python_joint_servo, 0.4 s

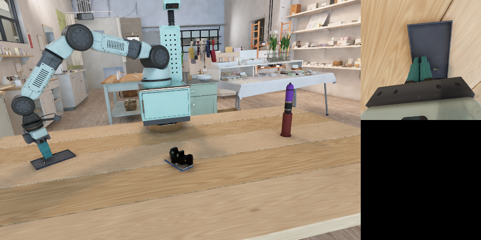R joints 61 69 -5 73 4 47 -16, 230 -529 22, -10 12 -99, 77 64 0, 7. Camera 1149 -133 392, -94 18 -29, 20 98 -6
arm.servo_j([1.072, 1.210, -0.085, 1.272, 0.062, 0.815, -0.275])
arm.gripper.move(0.007)

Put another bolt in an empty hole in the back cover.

arm.servo_j([0.978, 1.119, -0.085, 1.390, -0.004, 0.887, -0.318])
arm.gripper.move(0.004)
